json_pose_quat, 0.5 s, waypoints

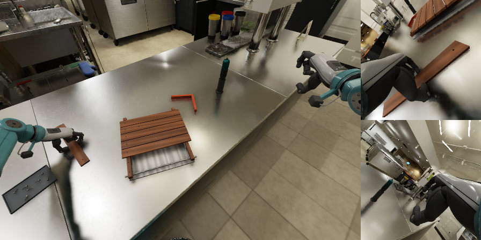R 588 -380 316, 64 0 -77, 77 -1 64, 30, tips 16 16 107, 16 78 108, 6 43 74. L 527 483 -4, 1 0 -100, -72 69 -1, 20, tips 17 -22 106, 18 -70 107, 6 -44 64. Base. Head 0 48. Camera 150 0 591, 67 0 -74, 0 -100 0
{"right": {"position": [0.588, -0.380, 0.316], "rotation": [0.242, 0.668, 0.662, 0.240], "gripper": 0.030, "thumb": [0.016, 0.016, 0.107], "index": [0.016, 0.078, 0.108], "middle": [0.006, 0.043, 0.074]}, "left": {"position": [0.527, 0.483, -0.004], "rotation": [0.002, -0.394, 0.919, -0.003], "gripper": 0.020, "thumb": [0.017, -0.022, 0.106], "index": [0.018, -0.070, 0.107], "middle": [0.006, -0.044, 0.064]}, "base": [0.000, 0.000, 0.000], "head": [-0.001, 0.839]}

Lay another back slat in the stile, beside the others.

{"right": {"position": [0.588, -0.381, 0.316]}, "left": {"position": [0.527, 0.483, 0.008], "rotation": [-0.001, -0.392, 0.920, 0.003], "gripper": 0.005, "thumb": [0.017, -0.032, 0.104], "index": [0.019, -0.060, 0.104], "middle": [0.006, -0.045, 0.063]}}
